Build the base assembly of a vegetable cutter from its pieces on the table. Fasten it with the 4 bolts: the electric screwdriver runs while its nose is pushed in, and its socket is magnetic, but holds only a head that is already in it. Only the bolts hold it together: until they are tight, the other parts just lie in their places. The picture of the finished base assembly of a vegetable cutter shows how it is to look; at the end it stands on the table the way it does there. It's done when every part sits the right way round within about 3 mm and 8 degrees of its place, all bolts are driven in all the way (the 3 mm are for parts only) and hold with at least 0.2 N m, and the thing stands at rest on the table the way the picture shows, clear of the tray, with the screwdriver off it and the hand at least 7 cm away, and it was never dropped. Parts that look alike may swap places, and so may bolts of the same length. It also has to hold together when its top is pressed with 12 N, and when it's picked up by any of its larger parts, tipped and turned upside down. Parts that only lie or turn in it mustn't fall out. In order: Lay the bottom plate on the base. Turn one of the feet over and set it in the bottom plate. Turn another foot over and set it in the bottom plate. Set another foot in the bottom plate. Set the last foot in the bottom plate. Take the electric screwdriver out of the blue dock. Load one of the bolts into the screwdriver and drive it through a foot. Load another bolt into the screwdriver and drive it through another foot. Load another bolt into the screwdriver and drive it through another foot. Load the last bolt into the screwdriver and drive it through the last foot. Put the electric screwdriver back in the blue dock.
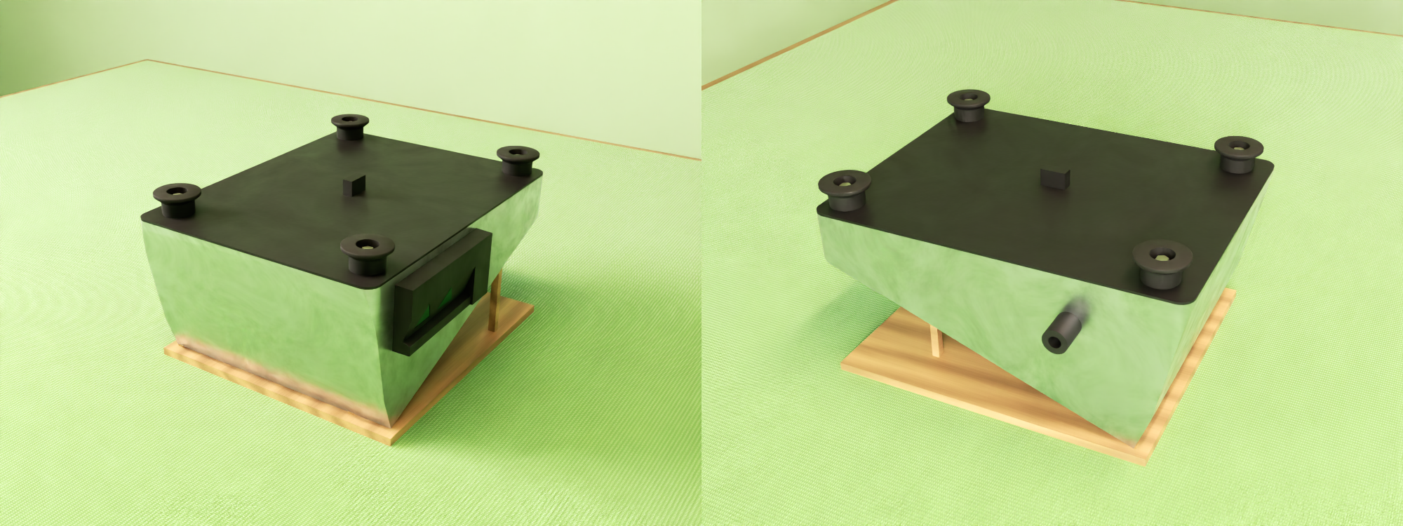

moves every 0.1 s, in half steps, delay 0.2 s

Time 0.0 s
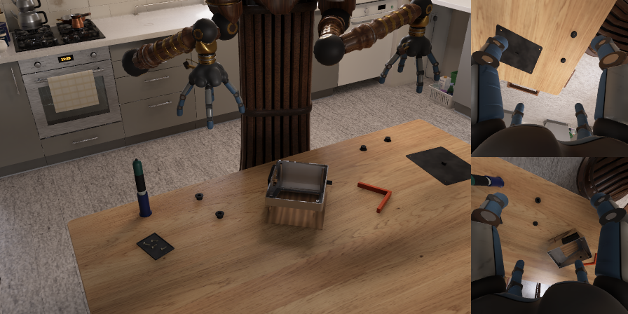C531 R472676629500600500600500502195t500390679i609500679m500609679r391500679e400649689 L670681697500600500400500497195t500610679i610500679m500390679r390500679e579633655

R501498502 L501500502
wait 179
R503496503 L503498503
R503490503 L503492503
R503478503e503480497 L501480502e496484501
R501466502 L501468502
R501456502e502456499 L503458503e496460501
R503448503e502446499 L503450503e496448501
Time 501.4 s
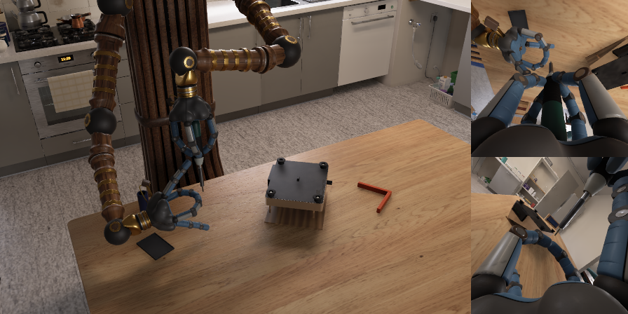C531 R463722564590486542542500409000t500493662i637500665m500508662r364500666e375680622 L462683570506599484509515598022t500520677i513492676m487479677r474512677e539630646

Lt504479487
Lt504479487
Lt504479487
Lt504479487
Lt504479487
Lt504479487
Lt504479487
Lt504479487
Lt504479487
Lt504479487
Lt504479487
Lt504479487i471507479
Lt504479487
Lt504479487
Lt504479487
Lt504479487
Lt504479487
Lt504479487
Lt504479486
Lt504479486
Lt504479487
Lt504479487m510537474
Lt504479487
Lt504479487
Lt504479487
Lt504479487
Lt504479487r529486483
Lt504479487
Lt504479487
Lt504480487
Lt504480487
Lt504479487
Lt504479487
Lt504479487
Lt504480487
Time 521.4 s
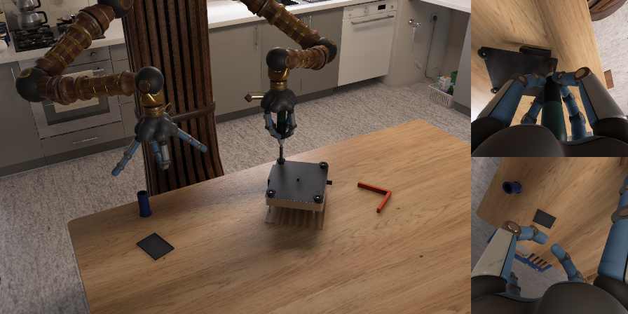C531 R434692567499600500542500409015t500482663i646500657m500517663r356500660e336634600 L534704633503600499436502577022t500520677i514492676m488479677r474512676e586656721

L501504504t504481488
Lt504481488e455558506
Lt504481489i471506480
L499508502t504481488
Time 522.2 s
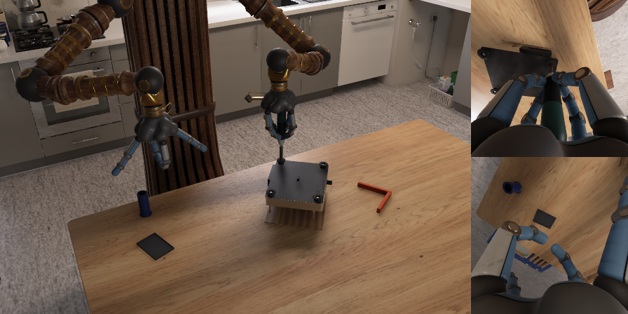C531 R434692567499600500542500409015t500482663i646500657m500517663r356500660e336634600 L534705633502600500436502577022t500520677i513491676m488479677r474512676e580663721

Lt504482489i472507480r528484484
L501510504t504482489i474510481r527482484
Lt500480487i474512480m517534478r531486481
Li472510479m514534478
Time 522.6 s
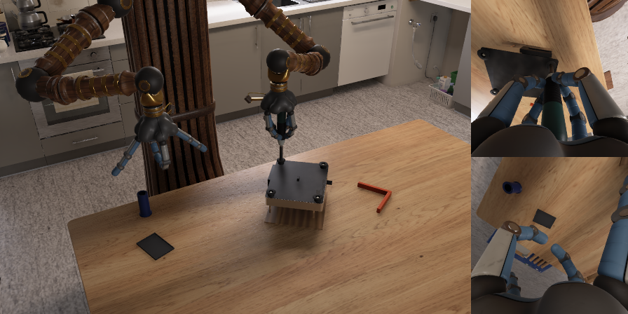C531 R434692567500600500542500409015t500482663i646500657m500517663r356500660e336634600 L534705633502600500435501576021t500519677i511489675m484479676r475514676e579664721

L501512502
Lr531488481
Li472510479m514534478r531487481
hold
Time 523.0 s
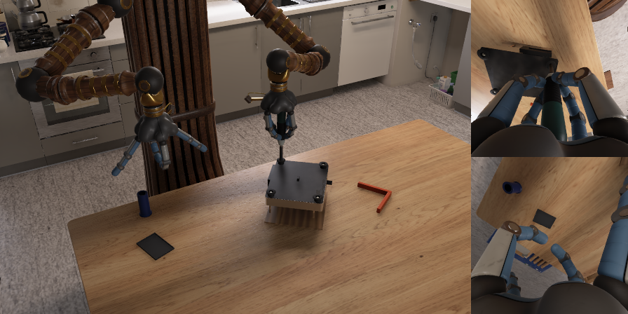C531 R434692567500600500542500409015t500482663i646500657m500517663r356500660e336634600 L534705633502600500436502576021t500520677i512490675m486479677r475513676e579664721

hold
hold
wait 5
Le433570509
L501510504
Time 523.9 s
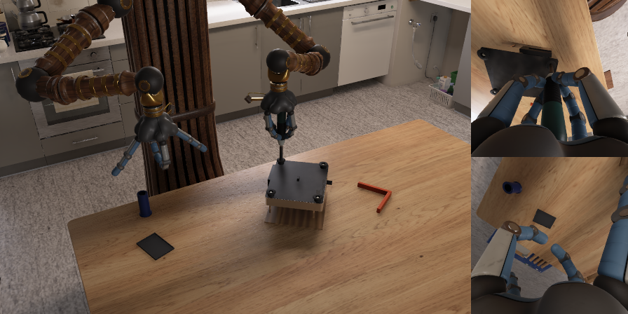C531 R434692567500600500542500409015t500482663i646500657m500517663r356500660e336634600 L534705633502600500436501577021t500520677i512490675m486479677r475513676e579664721

L499502504e477524500
L499494504e512488493
L501484504e519480491
L501476504e520476489
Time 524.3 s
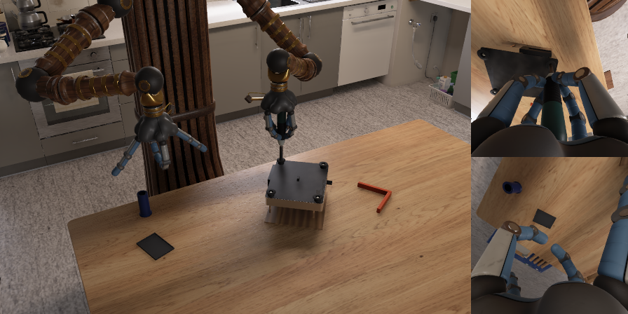C531 R434692567500600500542500409015t500482663i646500657m500517663r356500660e337634600 L534705633502600500436501577022t500520677i513491676m486479677r475513676e572672722

L501464502e526468482
L499456502e529460477
L500462500e529462479
L502470501e525468484
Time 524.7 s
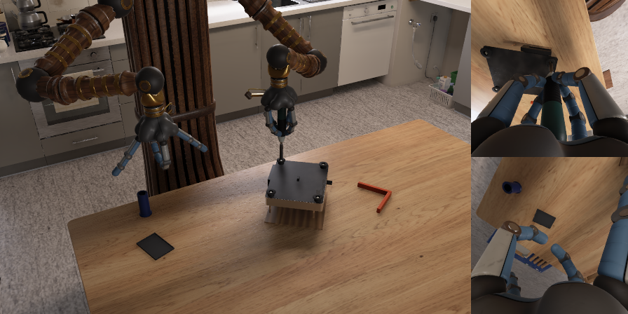C531 R435692567499600500542500409015t500482663i646500657m500517663r356500660e336634600 L534700633502600500436501577022t500520677i513491676m487479677r475513676e577667720

L501484502
Li471509478
Lr531488481
L499496502m512534477
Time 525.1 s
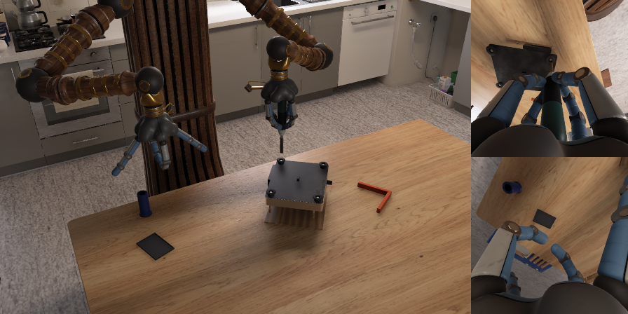C531 R434692567499600500542500409015t500482663i646500657m500517663r356500660e336634600 L534694633503600500436502577022t500520677i513491676m487479677r475513676e581660717

hold
hold
hold
hold
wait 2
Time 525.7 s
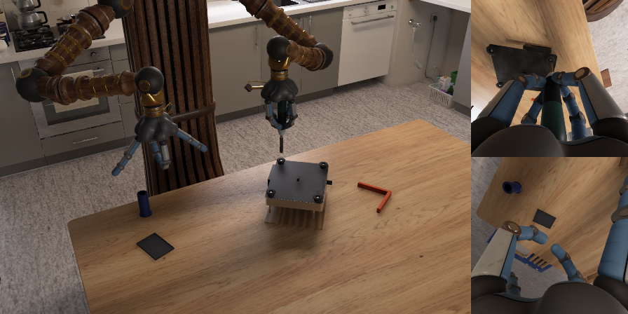C531 R434692567499600500542500409015t500482663i646500657m500517663r356500660e336634600 L534694633502600500436501577022t500520677i513491676m487479677r475513676e581660717

hold
hold
Li471508478
hold
hold
hold
hold
hold
hold
hold
hold
hold
hold
hold
hold
Lm511534477
hold
hold
hold
hold
hold
hold
hold
Lr531489481
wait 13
Lt501479487
Lt501479487
Lt501479487
Lt501479487
Lt501479487
R494498500 L493496502t501479487e506488493
R481496495 L480496499t501479487e513474481
R464498488 L462494494t501479487e520460466
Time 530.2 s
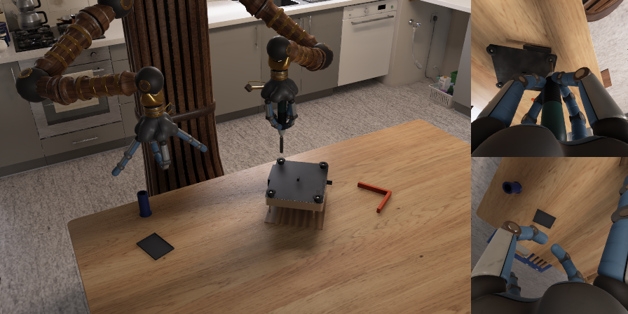C531 R434692567499600500542500409015t500482663i646500657m500517663r356500660e336634600 L534694633502600500436501577022t500520677i513491676m487479677r475513676e581660717

R448500480 L445490489t501479487e522448450
R435500472 L431488486t501479487e520436433
R424498465 L415490483t501479487e514424417
R417498461 L406492481t501479487e505412404
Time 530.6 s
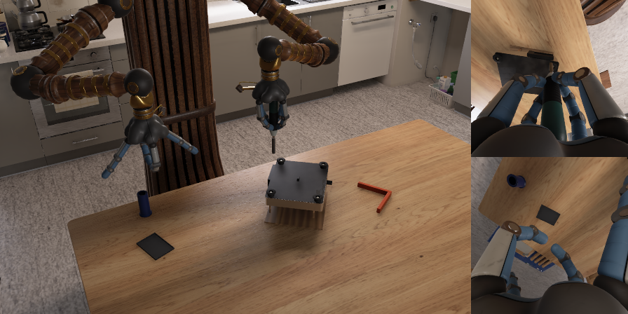C531 R425692563499600500542500409015t500482663i646500657m500517663r356500660e331633603 L525693631503600500436502577022t500520677i513491676m487479677r475513676e585652710

R413498460 L406490481t501479487e494408399
R411500461 L406490481t501479487e474440406
R410498463 L408492479t501479487
R412496466 L409494477t501479487e443504427
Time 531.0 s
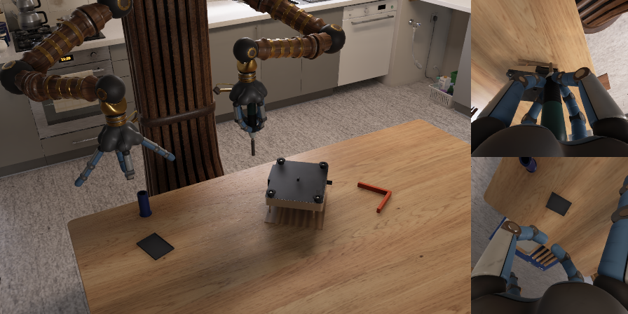C531 R407693553500600500542500409015t500482663i646500657m500517663r356500660e321630609 L505692626504600500436502576022t500520677i513491676m487479677r475513676e586634690

R412496464 L406492479t501479487m510535477e440486422
R415496462 L404492478t501479487e440462415
R419496462 L405496476t501479487e435470425
R424496465 L406500479t501479487
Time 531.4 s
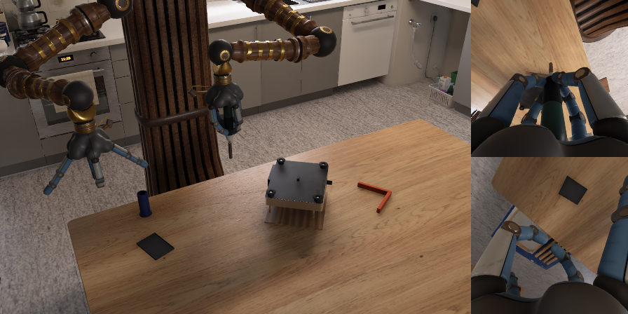C531 R387693544500600500542500409015t500482663i646500657m500517663r356500660e312628616 L483691620503600501436501577022t500520677i513491676m486479677r475513676e574631672

R437494473 L406498481t501479487e423502442
R451496481 L405494483t501479487
R464496488 L408494479t501479487e419498447
R476498496e496492499 L408498479t501479487
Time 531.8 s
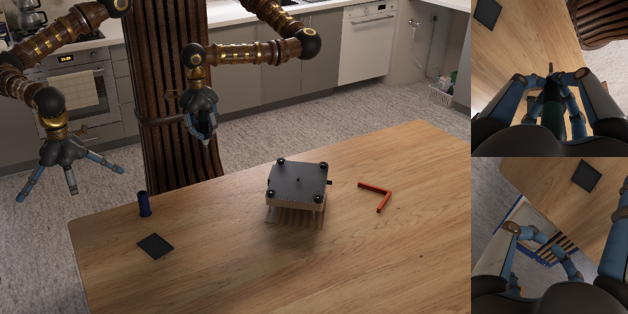C531 R371692537500600501542501409015t500482663i646500657m500517663r356500660e308625619 L462691615503600501436501577021t500520677i513491676m486479677r475513676e558627656

L406500481t501479487
L403502484t501479487r530489482e410498463
L405508485t501479487
L407512483t501479487e408500471
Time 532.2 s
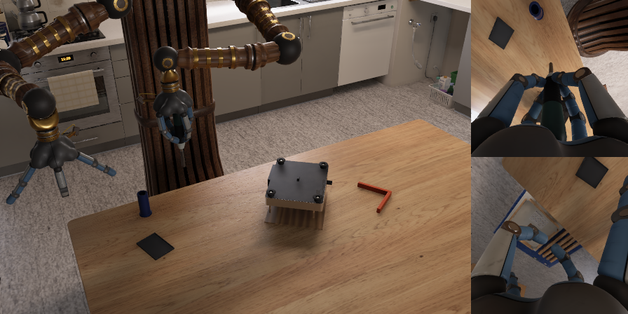C531 R367692535500600500542500409015t500482663i646500657m500517663r356500660e306624620 L441692609503600501436501577021t500520677i513491676m486479677r475513676e539627645

L409520484t501479487
L413520485t501479487
L419520484t501479487m511535477e416500488
L429522485t501479487
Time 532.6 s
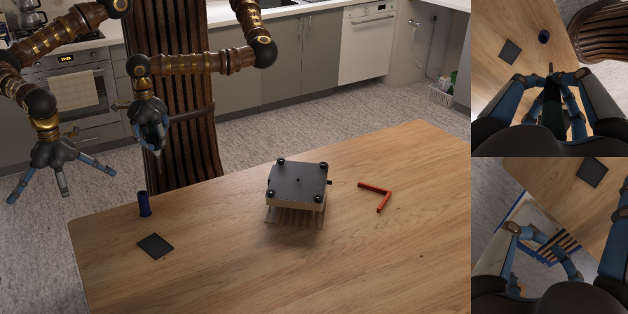C531 R367693535500600500542500409015t500482663i646500657m500517663r356500660e306624620 L422695605503600501436501576021t500520677i513491676m486479677r475513676e519627639

L447528488t501479487r530488482
L467530491t501479487
L488528497t501479487e481508503
L500520500t501479487
